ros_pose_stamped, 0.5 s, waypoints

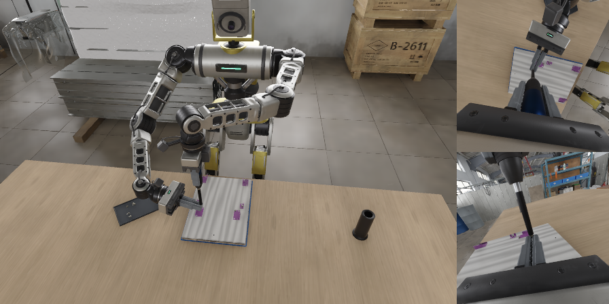R 525 -52 831, 14 98 -13, 99 -14 0, 2. L 526 -41 967, 0 0 -100, -100 -4 0, 31. Base. Camera 1140 176 1590, -76 -15 -63, -17 99 -3
right_pose: {position: {x: 0.5249, y: -0.0518, z: 0.8307}, orientation: {x: -0.568, y: -0.493, z: -0.496, w: 0.434}}
right_gripper: {position: 0.0021}
left_pose: {position: {x: 0.5263, y: -0.0414, z: 0.9674}, orientation: {x: 0.720, y: -0.694, z: -0.001, w: 0.001}}
left_gripper: {position: 0.0307}
base: {forward: 0.0000, left: 0.0000, turn_left: 0.000}

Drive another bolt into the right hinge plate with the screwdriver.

right_pose: {position: {x: 0.5251, y: -0.0516, z: 0.8342}, orientation: {x: -0.564, y: -0.492, z: -0.499, w: 0.437}}
right_gripper: {position: 0.0042}
left_pose: {position: {x: 0.5269, y: -0.0399, z: 0.9694}, orientation: {x: 0.721, y: -0.693, z: 0.000, w: -0.002}}
left_gripper: {position: 0.0003}
base: {forward: -0.0001, left: 0.0000, turn_left: 0.000}
